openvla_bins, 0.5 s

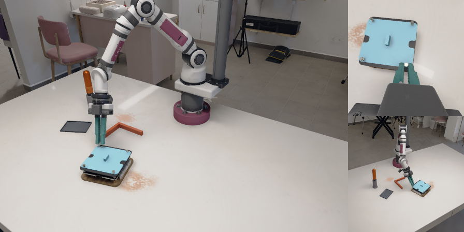R -271 92 1025, -3 100 6, -97 -4 23, 8. Camera 1455, 0 -85 -53

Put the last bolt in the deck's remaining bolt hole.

128 128 129 128 128 128 1
